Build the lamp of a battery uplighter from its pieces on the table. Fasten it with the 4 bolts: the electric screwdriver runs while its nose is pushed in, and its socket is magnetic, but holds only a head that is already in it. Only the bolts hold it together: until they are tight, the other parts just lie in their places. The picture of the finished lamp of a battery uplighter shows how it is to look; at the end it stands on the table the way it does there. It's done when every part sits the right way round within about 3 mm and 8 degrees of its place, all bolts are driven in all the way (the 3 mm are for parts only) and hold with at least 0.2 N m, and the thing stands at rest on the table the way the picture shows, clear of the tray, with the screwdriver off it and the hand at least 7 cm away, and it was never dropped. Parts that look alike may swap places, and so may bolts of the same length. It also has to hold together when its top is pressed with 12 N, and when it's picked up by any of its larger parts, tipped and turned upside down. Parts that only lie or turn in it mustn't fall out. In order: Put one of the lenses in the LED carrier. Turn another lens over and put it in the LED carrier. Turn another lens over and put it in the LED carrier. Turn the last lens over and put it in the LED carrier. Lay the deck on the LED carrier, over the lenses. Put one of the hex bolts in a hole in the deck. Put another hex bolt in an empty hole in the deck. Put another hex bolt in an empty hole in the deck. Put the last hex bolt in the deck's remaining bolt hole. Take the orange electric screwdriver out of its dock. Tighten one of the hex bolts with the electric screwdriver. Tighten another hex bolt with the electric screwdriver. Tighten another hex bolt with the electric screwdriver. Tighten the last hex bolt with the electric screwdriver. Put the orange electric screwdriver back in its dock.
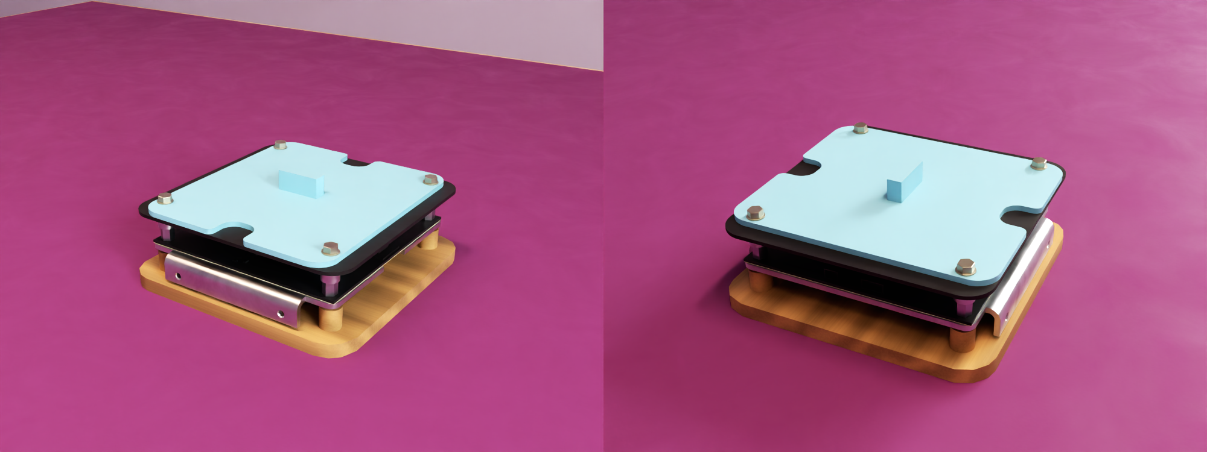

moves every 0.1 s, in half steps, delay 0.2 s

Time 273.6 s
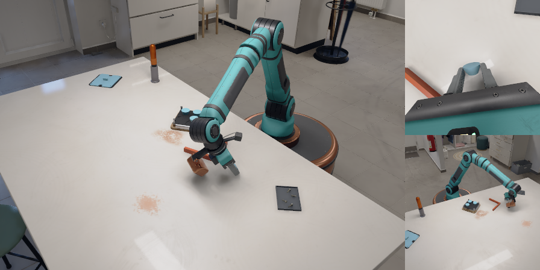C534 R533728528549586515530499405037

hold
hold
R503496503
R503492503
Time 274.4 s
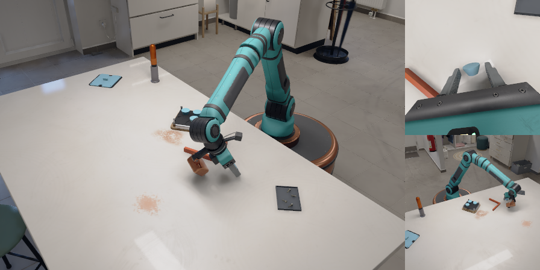C534 R533727528549586515530499405056

hold
hold
hold
hold
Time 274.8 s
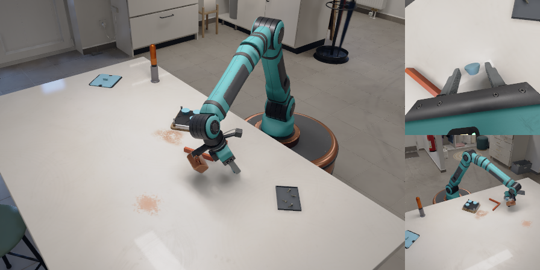C534 R533724528549586515530500405056

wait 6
R501496502498500504500
R501496502497500508500
R504494502493500516500
R504494502491500526500
R505492503487500534500
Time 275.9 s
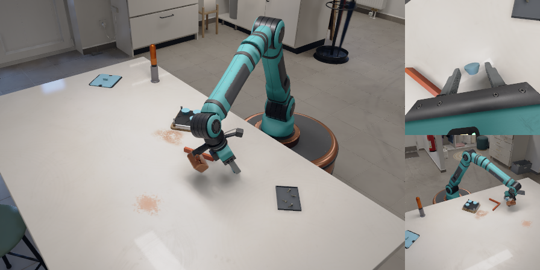C534 R533724528545588514530499405056

R505492503487500540500
R504490505485500541500
R504492505485500541500
R504494505485500541500
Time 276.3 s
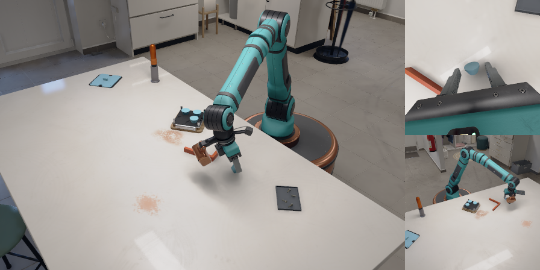C534 R534723528521598506531499405056

R504492505487500543500
R504494505485500544500
R504494505485498544500
R504494505484498543500
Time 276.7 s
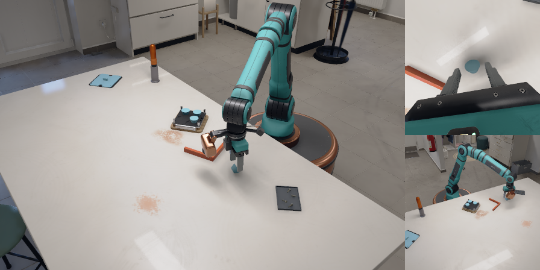C534 R535723529498600499531499405056

R503494503485500541500
R504496502485500541500
R504500502485500541500
R505500503485500541500
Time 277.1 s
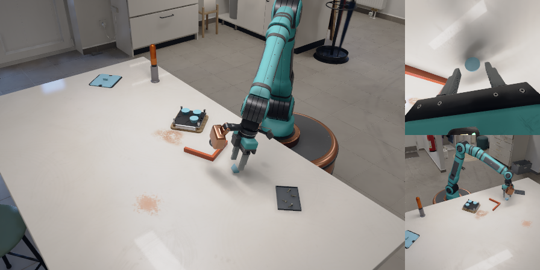C534 R535723529472596490531499405056

R504500505484500543500
R505500503484500543500
R505500503485500541500
R505502503487500540500
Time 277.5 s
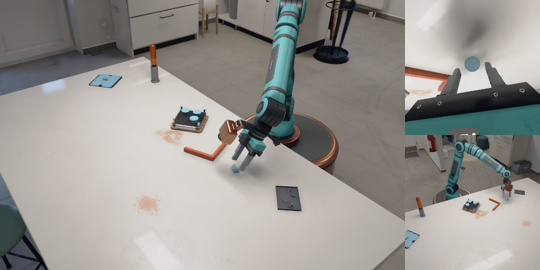C534 R536724529449584482532499405056

R504502502487500540500
R504500502489498533500
R504498502490498525500
R503496503495500515500
